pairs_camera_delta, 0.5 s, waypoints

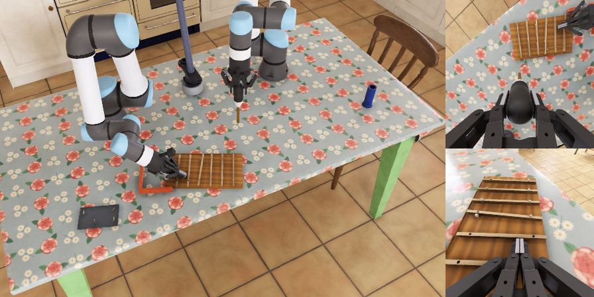R -170 100 1762, 78 43 46, 1 73 -69, 0. L 60 -222 1650, 0 71 70, -99 -11 10, 35. Camera 2151, -1 -68 -73

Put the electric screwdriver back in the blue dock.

R: position x=+1 y=+2 z=+3 rotation rx=+0.0 ry=-0.2 rz=+0.3 | L: position x=+112 y=-39 z=+33 rotation rx=+0.1 ry=+2.8 rz=+2.3 grip=-10
